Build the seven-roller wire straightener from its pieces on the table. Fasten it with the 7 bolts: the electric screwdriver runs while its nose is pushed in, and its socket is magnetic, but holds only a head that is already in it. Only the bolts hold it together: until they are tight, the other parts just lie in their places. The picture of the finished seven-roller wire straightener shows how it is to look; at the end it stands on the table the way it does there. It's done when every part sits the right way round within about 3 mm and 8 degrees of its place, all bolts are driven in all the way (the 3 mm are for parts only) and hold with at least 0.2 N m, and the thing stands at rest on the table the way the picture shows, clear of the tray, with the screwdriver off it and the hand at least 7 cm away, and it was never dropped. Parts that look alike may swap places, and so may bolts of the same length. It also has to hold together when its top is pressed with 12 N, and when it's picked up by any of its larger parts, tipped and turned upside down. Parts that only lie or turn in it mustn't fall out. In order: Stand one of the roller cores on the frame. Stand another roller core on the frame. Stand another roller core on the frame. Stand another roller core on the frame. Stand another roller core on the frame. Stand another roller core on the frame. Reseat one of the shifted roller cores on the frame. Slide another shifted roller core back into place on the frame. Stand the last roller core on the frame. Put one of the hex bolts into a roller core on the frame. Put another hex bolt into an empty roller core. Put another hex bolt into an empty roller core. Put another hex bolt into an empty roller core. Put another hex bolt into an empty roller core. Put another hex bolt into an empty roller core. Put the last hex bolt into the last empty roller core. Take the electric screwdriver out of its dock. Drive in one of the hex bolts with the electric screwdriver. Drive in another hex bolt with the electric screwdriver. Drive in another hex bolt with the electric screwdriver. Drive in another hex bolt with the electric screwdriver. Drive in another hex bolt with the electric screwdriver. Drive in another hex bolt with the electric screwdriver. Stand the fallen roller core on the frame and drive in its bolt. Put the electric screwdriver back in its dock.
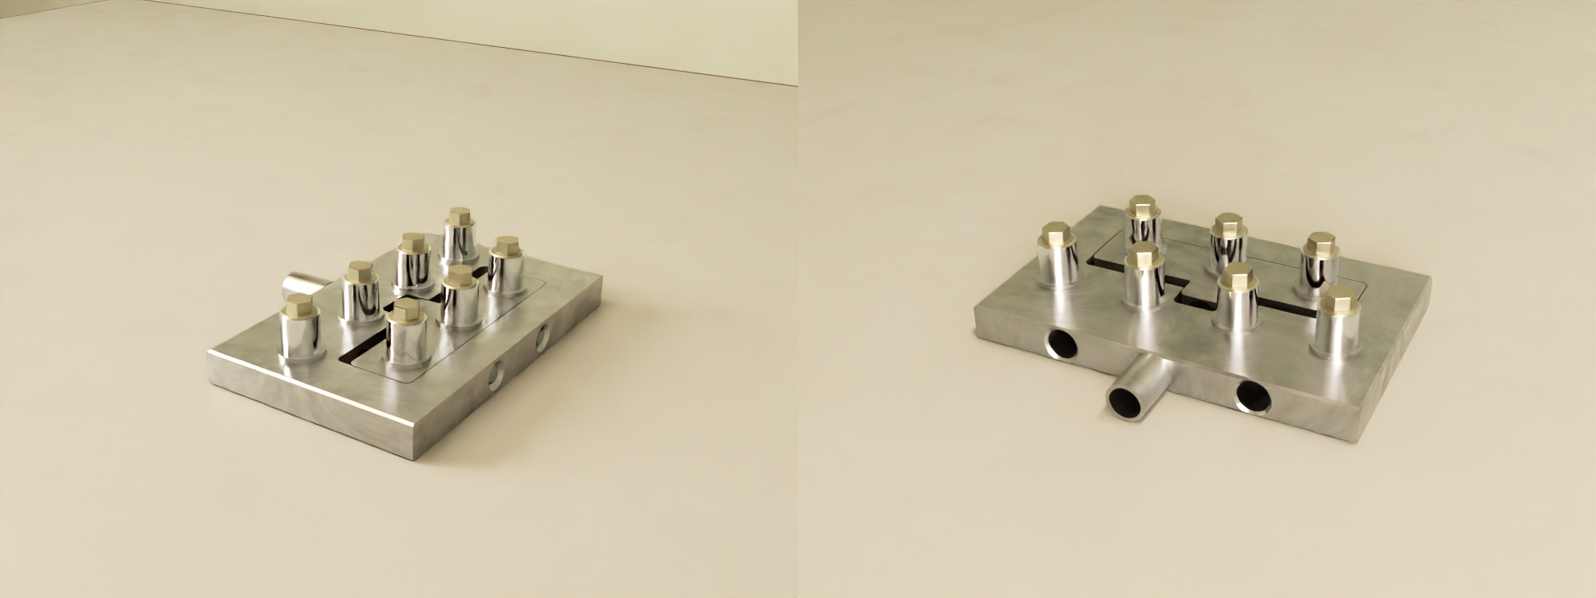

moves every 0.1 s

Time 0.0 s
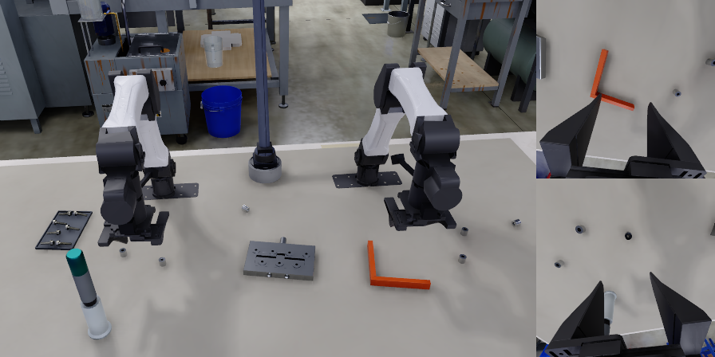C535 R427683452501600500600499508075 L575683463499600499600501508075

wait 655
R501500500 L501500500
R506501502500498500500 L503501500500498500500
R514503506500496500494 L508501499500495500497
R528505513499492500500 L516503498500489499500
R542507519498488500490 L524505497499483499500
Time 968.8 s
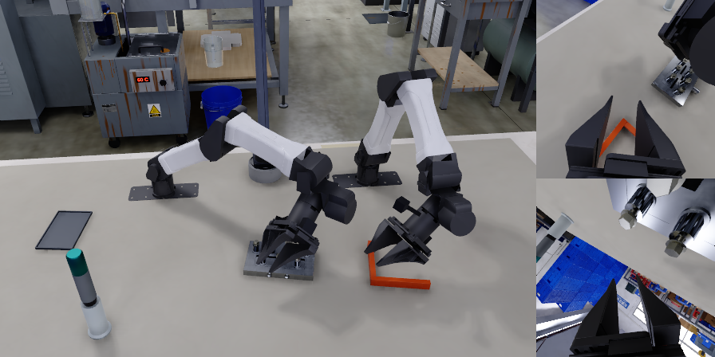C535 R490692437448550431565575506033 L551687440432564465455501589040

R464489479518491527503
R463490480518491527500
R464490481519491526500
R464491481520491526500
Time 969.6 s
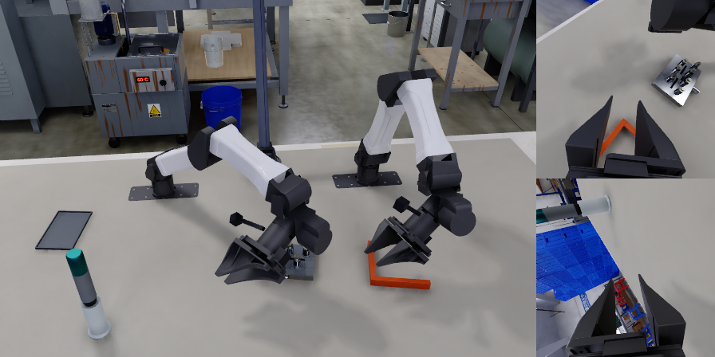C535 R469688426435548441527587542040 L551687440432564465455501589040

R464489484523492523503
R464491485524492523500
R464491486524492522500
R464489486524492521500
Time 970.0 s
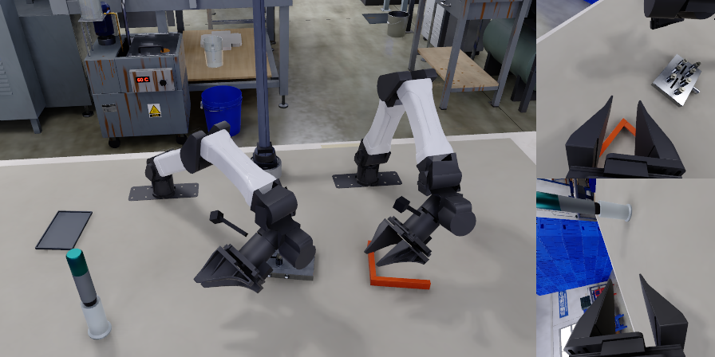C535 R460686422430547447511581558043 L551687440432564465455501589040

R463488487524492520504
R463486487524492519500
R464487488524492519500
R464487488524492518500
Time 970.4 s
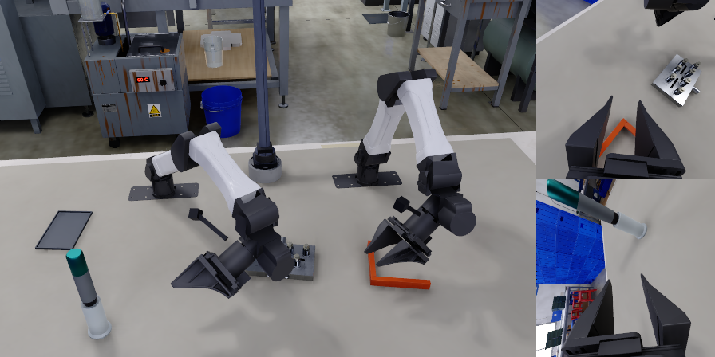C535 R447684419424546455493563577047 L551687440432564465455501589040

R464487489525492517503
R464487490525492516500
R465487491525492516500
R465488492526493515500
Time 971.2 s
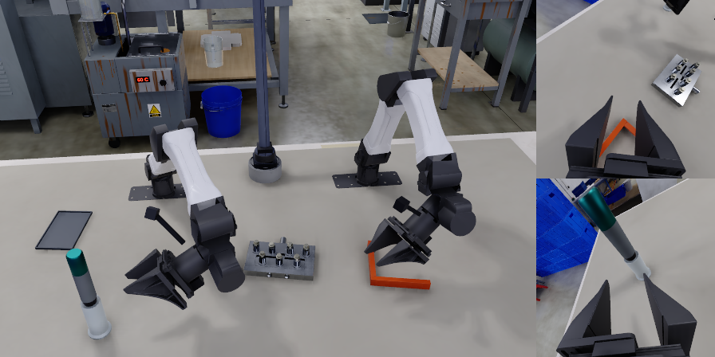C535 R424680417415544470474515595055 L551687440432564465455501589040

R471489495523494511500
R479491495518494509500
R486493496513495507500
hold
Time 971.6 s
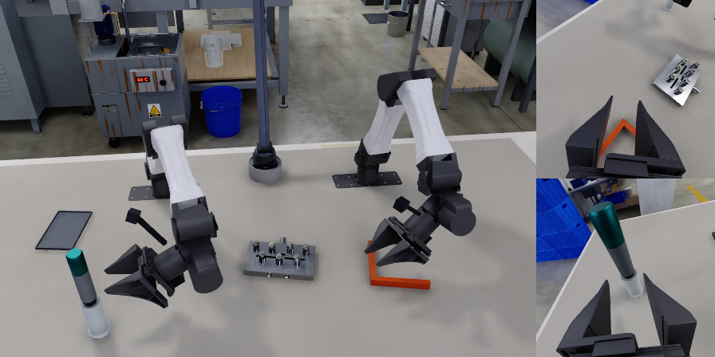C535 R416679416413543475469494595055 L551687440432564465455501589040

hold
hold
R500495498
hold
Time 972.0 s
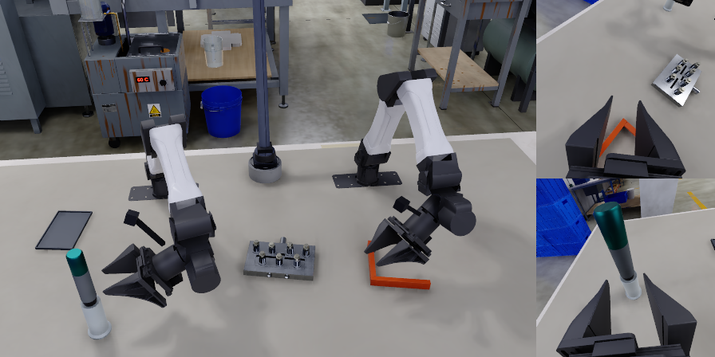C535 R415679416413542475468490594055 L551687440432564465455501589040

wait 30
R499495499
R496495498
R491496496499500501495
R485497494
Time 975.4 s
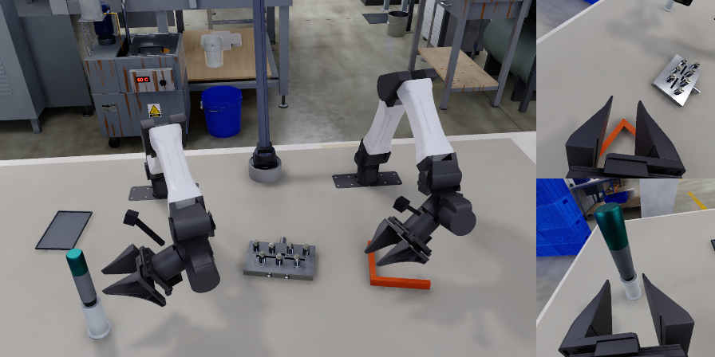C535 R414679416413543475468490594050 L551687440432564465455501589040

R479498492499499501495
R476498490
R476498488
R480497487
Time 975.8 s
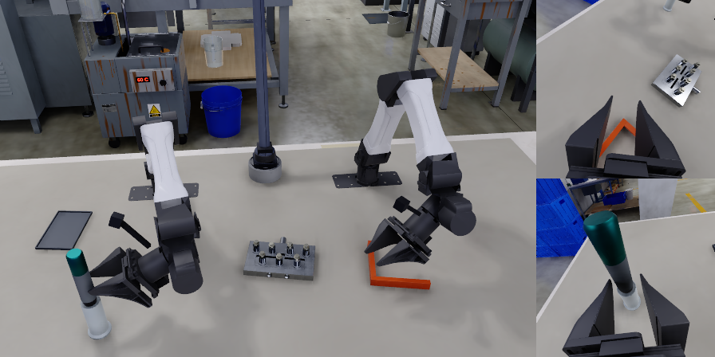C535 R407679415413543476469489594045 L551687440432564465455501589040

R484497488
R490496490
R495496493498499501503
hold
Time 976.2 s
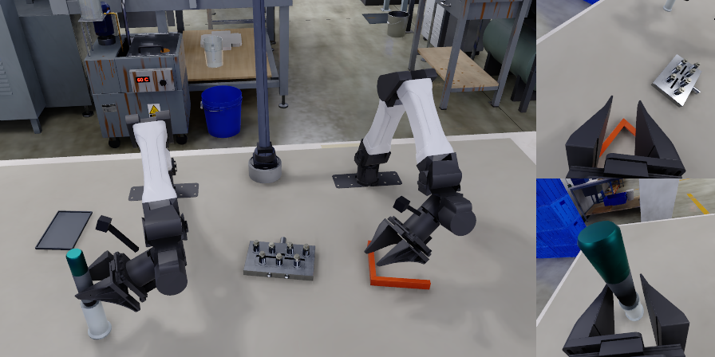C535 R403680413413543475468489594048 L551687440432564465455501589040

R500496497499499501496
hold
hold
R500496499499500501500
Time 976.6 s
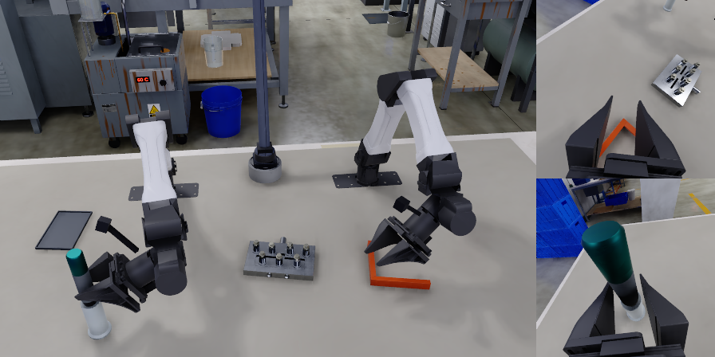C535 R403680412413542474467490594044 L551687440432564465455501589040

hold
hold
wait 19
R499497500499500501460
R499497500499500501460
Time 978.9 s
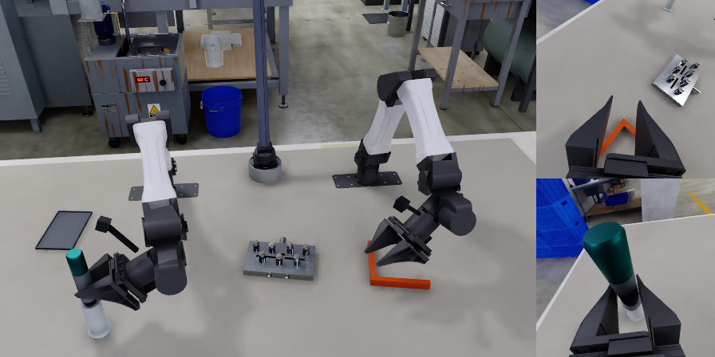C535 R403680412413542474467490594031 L551687440432564465455501589040

R499497500499500501466
hold
R500497500
hold
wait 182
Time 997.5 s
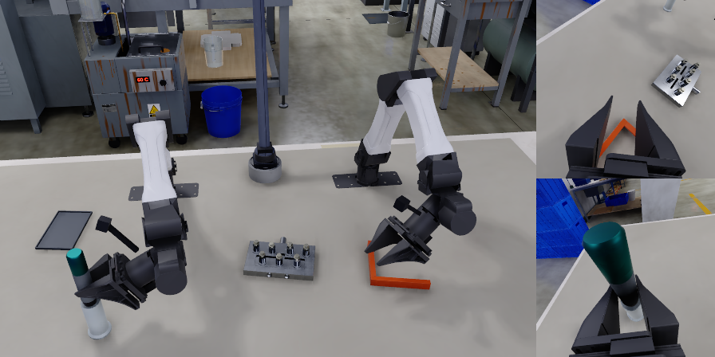C535 R403680412413542474467490594031 L551687440432564465455501589040

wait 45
R499495500499500501500
R499492500499500502500
R499487500497501503500
R499479500496501503500
R499470499494501503500
R498461500492501503500
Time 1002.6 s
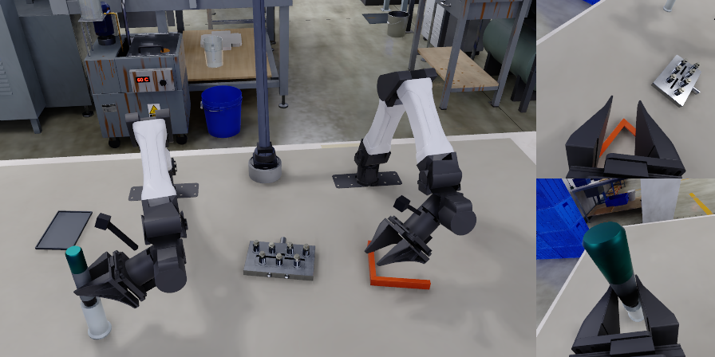C535 R403677411413542474467492594031 L551687440432564465455501589040

R498454501490501503500
R497450501489501502500
R498448500487501502500
R498447500485501501500
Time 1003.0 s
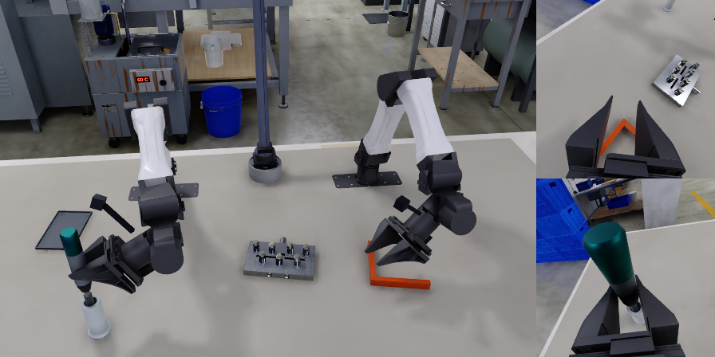C535 R403666412414542472467496594031 L551687440432564465455501589040

R498447499484501501500
R498447498482502500500
R499446497480502500500
R500445496479503499500
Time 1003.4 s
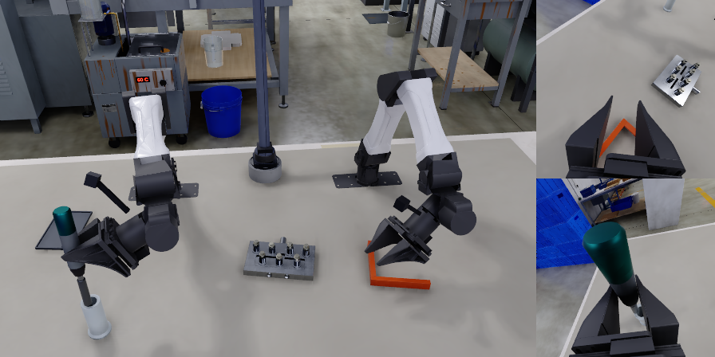C535 R403654412415540467467505594031 L551687440432564465455501589040

R499446498481502500500
R499449501485502501500
R501452504488501501500
R508458505490500502500
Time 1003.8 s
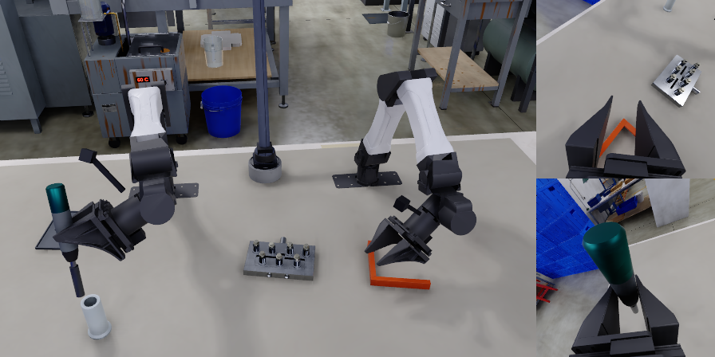C535 R403642411416538462467520592031 L551687440432564465455501589040

R521468507493496503500
R535480509497493503500
R549490511500489504500
R557498513502487505500
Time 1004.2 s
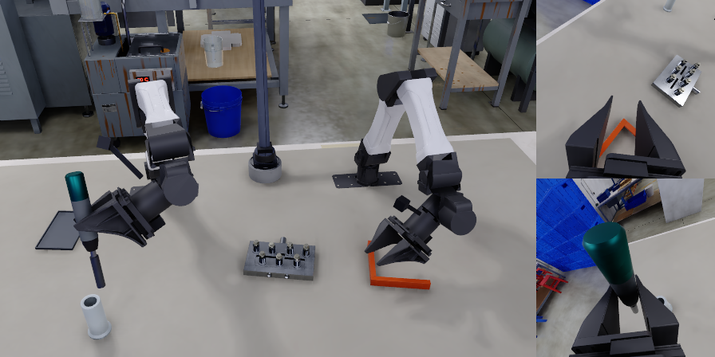C535 R415639412421538453458521588031 L551687440432564465455501589040

R562504516503486506500
R563506519502485506500
R563506521502485506500
R562505523501485506500
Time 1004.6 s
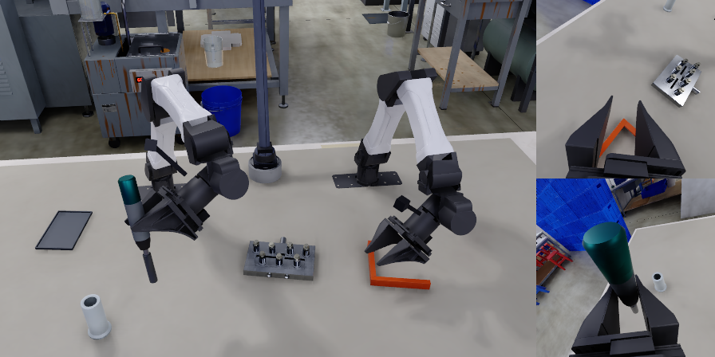C535 R436645417429540442442513580031 L551687440432564465455501589040

R561504525500485506500
R560504528500485506500
R559504531499484506500
R557504534499484506500
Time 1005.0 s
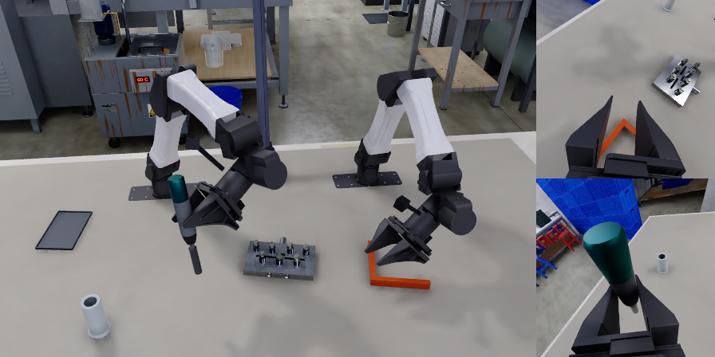C535 R454649423438541433429507570031 L551687440432564465455501589040

R555505537499484507500
R554505538499484506500
R551504541498484506500
R548504543498484506500
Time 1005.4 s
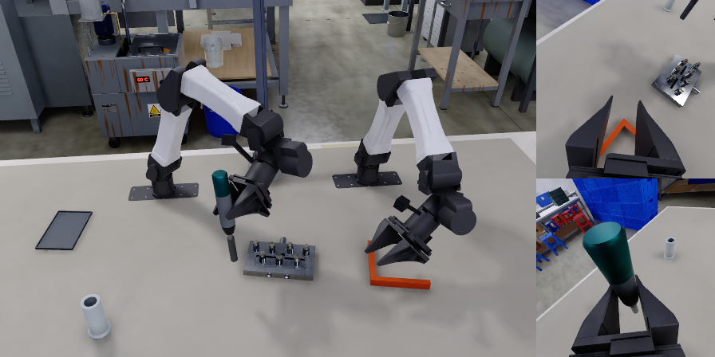C535 R474655436453542423415500552031 L551687440432564465455501589040

R545504545498484507500
R541505543498484507500
R533506537497487506500
R523506529496490505500
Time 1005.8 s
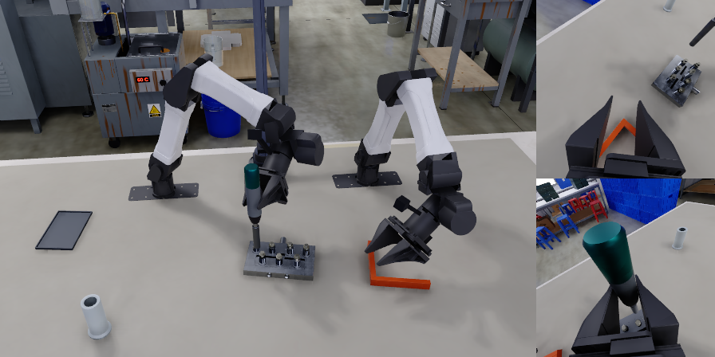C535 R488661450464543417407492536031 L551687440432564465455501589040

R514504517
R507500508
R503495502
hold
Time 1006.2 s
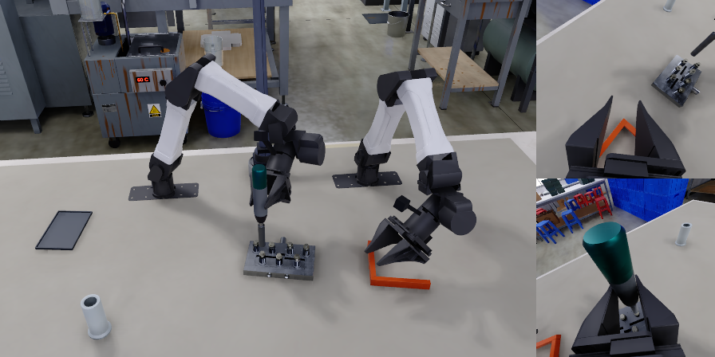C535 R491664453467543416406491532031 L551687440432564465455501589040

R499492499494501500500
hold
hold
hold
R499490498
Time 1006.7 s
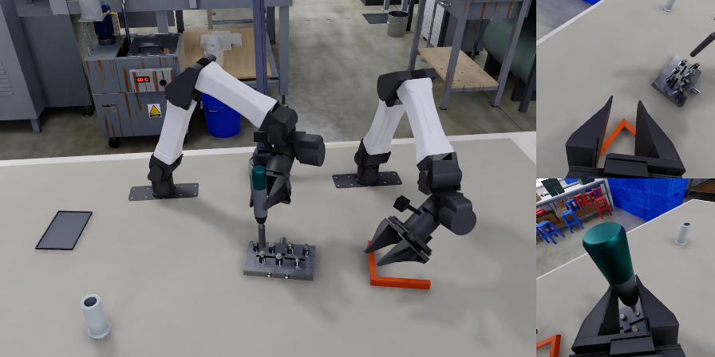C535 R491664453467543416406492532031 L551687440432564465455501589040

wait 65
R499490499
R499491499
R499493499
R499496499
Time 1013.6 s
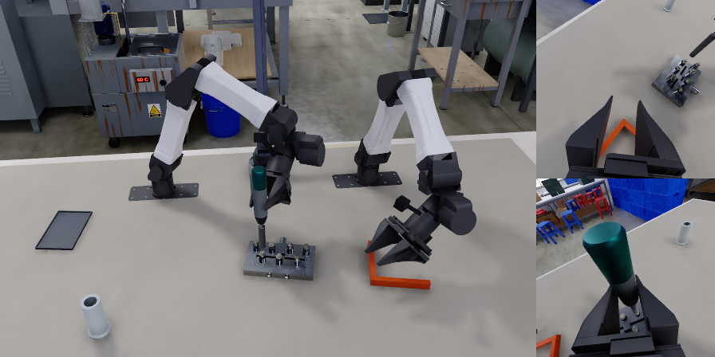C535 R491665453467543416406492532031 L551687440432564465455501589040

R499499498
R499501498
R499501498
R500500498
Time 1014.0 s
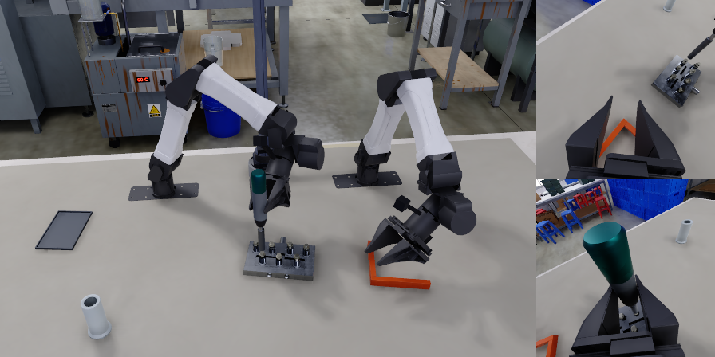C535 R490667453467543416406491532031 L551687440432564465455501589040

R500497498
R500495498
hold
hold
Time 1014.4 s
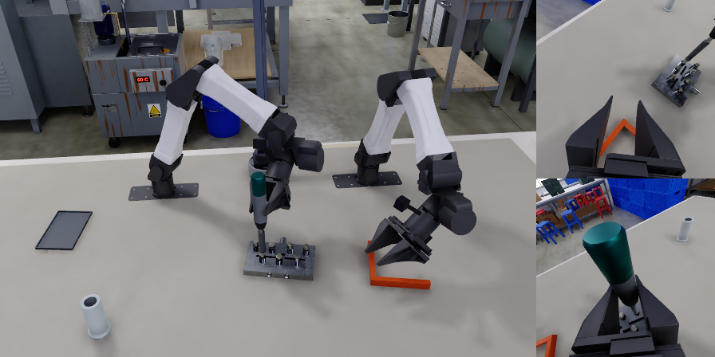C535 R490669453468543416406492532031 L551687440432564465455501589040

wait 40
R499490498
R498490497
R498489497
R498490497
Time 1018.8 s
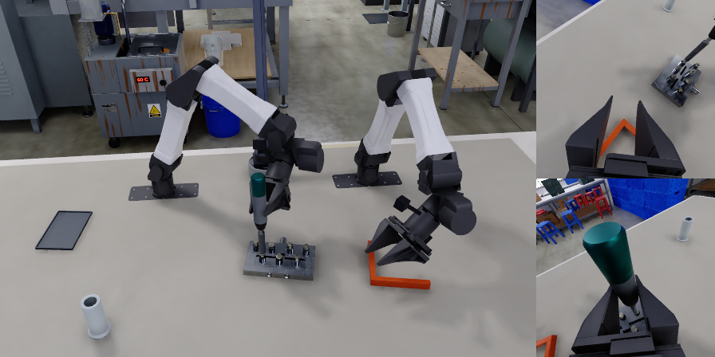C535 R490669453467543416406492533031 L551687440432564465455501589040

R499491498
R500492498
R500493499
R501494499495500501500
R501497500497500501500
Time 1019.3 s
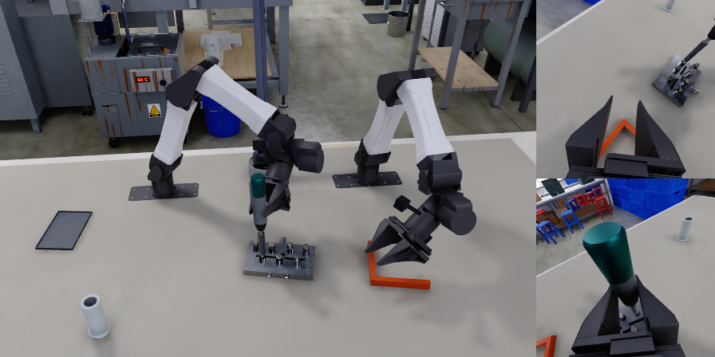C535 R490669453468543416406492532031 L551687440432564465455501589040

R501499500498500501500
R501500499499500501500
R500500499
hold
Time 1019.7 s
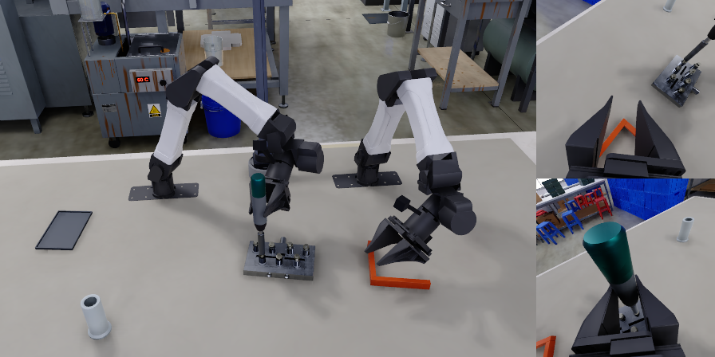C535 R490669453467543416406492532031 L551687440432564465455501589040

R499499499
R499499498500500501500
R499502499502499500500
R500508501505499500500
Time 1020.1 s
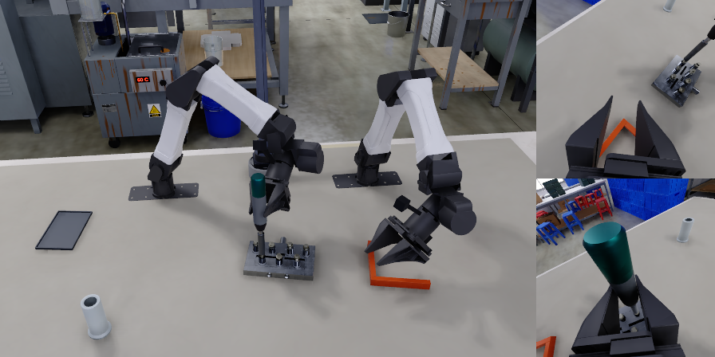C535 R490669453467542416406492533031 L551687440432564465455501589040

R501515503508498500500
R502522504511498500500
R502525505513498500500
hold
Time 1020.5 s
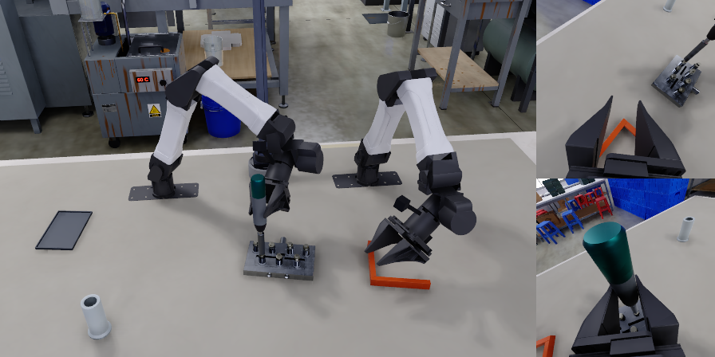C535 R490670453467543416406491532031 L551687440432564465455501589040

R502522504
hold
R501521503
hold
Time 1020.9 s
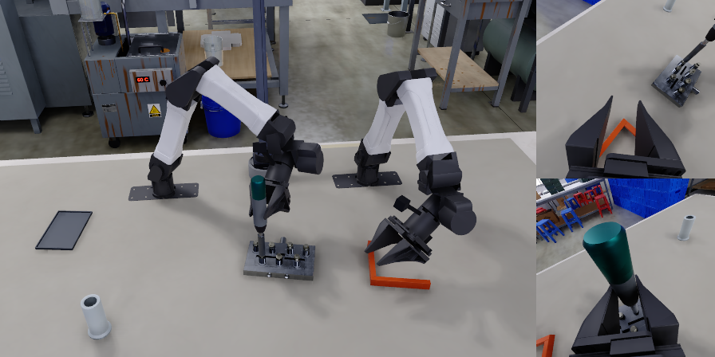C535 R490671453468545417406491532031 L551687440432564465455501589040

R501518503509499501500
hold
hold
hold
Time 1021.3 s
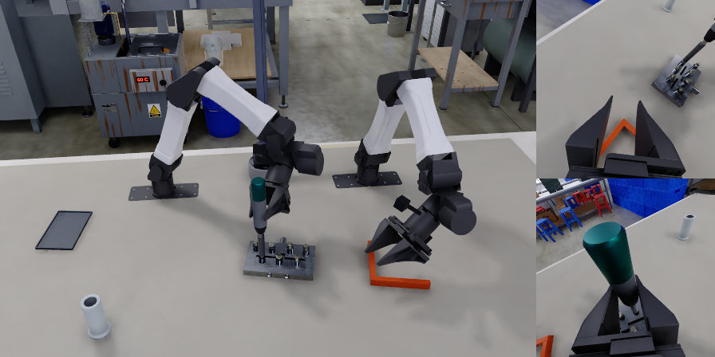C535 R490672453467545417406491532031 L551686440432564465455501589040

hold
hold
hold
hold
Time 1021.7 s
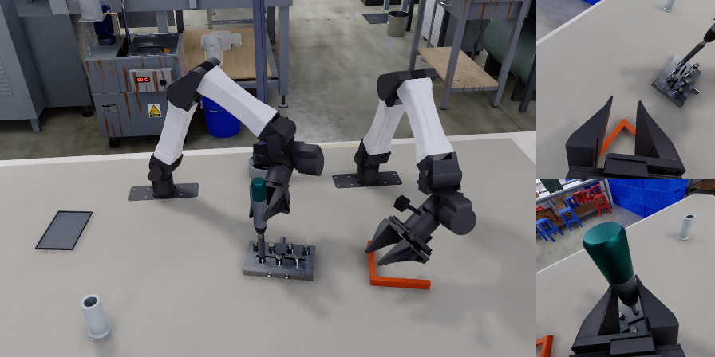C535 R490672453467545417406490532031 L551686440432564465455501589040

hold
hold
hold
hold
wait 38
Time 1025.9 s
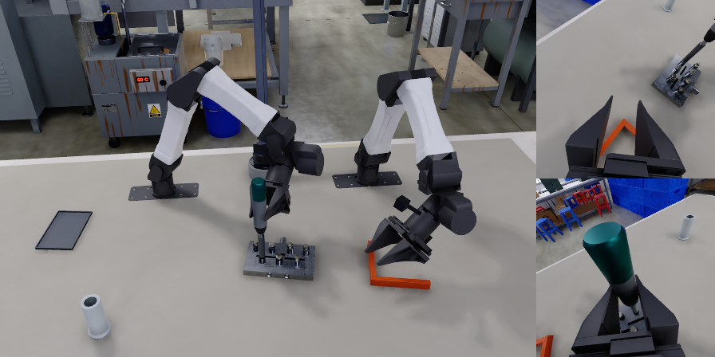C535 R490672453467545417406490532031 L551686440432564465455501589040

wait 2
R500518504
R501519503509498501500
R501520503
R501520504
hold
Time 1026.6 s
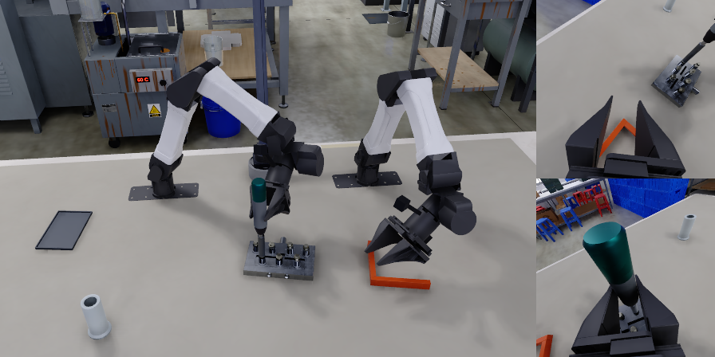C535 R490672453467545417406490532031 L551686440432564465455501589040

R501519504
hold
R501519504
R501520504
